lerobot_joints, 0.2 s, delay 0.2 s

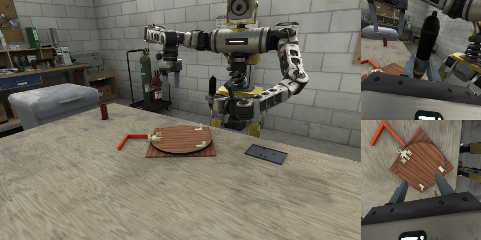R joints 104 43 -103 99 -81 85 -30, 459 -189 257, 1 0 -100, -100 10 -1, 70. L joints 57 19 -68 54 -32 92 -102, 426 -8 219, -56 -83 0, -83 56 -3, 30. Torso joints 443. Base. Camera 1280 328 481, -80 -47 -37, -49 87 -4
{"right_j1.pos": 103.5, "right_j2.pos": 43.2, "right_j3.pos": -102.5, "right_j4.pos": 99.3, "right_j5.pos": -81.2, "right_j6.pos": 85.1, "right_j7.pos": -29.6, "right_grip.pos": 63, "left_j1.pos": 56.5, "left_j2.pos": 18.5, "left_j3.pos": -67.7, "left_j4.pos": 53.8, "left_j5.pos": -32.2, "left_j6.pos": 92.1, "left_j7.pos": -102.4, "left_grip.pos": 28, "t1.pos": 442.8, "forward.pos": 0.0, "left.pos": 0.0, "turn_left.pos": 0.0}

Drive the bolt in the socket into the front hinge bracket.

{"right_j1.pos": 105.7, "right_j2.pos": 42.5, "right_j3.pos": -99.6, "right_j4.pos": 100.8, "right_j5.pos": -78.8, "right_j6.pos": 88.6, "right_j7.pos": -56.7, "right_grip.pos": 63, "left_j1.pos": 56.5, "left_j2.pos": 18.6, "left_j3.pos": -67.7, "left_j4.pos": 53.9, "left_j5.pos": -32.1, "left_j6.pos": 92.1, "left_j7.pos": -102.4, "left_grip.pos": 19, "t1.pos": 443.1, "forward.pos": 0.0, "left.pos": -0.1, "turn_left.pos": 0.0}
